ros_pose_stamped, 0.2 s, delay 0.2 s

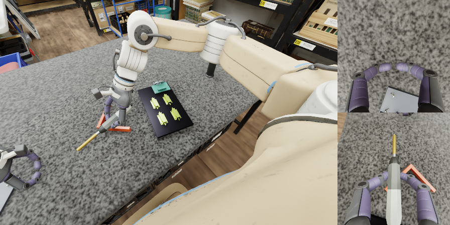R 434 -53 90, 3 53 -85, 99 8 8, 20, tips 0 -18 145, 0 19 146. L 441 201 27, -2 -23 -97, -98 21 -3, 10, tips 0 14 130, 0 -13 131. Base. Head -37 52. Camera 94 -45 497, 49 -37 -79, -60 -80 0
right_pose: {position: {x: 0.4335, y: -0.0533, z: 0.0901}, orientation: {x: -0.646, y: -0.712, z: -0.212, w: 0.174}}
right_gripper: {position: 0.0198}
right_thumb: {thumb_x: 0.0000, thumb_y: -0.0177, thumb_z: 0.1452}
right_index: {index_x: 0.0000, index_y: 0.0188, index_z: 0.1456}
left_pose: {position: {x: 0.4407, y: 0.2014, z: 0.0269}, orientation: {x: 0.621, y: -0.775, z: 0.082, w: 0.080}}
left_gripper: {position: 0.0103}
left_thumb: {thumb_x: 0.0000, thumb_y: 0.0139, thumb_z: 0.1303}
left_index: {index_x: 0.0000, index_y: -0.0131, index_z: 0.1307}
base: {forward: 0.0000, left: 0.0000, turn_left: 0.000}
head: {pan: -0.646, tilt: 0.907}

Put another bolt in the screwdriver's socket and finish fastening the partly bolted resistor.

right_pose: {position: {x: 0.4750, y: -0.1078, z: 0.1366}, orientation: {x: -0.431, y: -0.864, z: -0.249, w: 0.075}}
right_gripper: {position: 0.0051}
right_thumb: {thumb_x: 0.0000, thumb_y: 0.0154, thumb_z: 0.1268}
right_index: {index_x: 0.0000, index_y: -0.0271, index_z: 0.1148}
left_pose: {position: {x: 0.4636, y: 0.2964, z: 0.0315}, orientation: {x: 0.486, y: -0.873, z: 0.037, w: 0.036}}
left_gripper: {position: 0.0115}
left_thumb: {thumb_x: 0.0000, thumb_y: 0.0139, thumb_z: 0.1305}
left_index: {index_x: 0.0000, index_y: -0.0135, index_z: 0.1309}
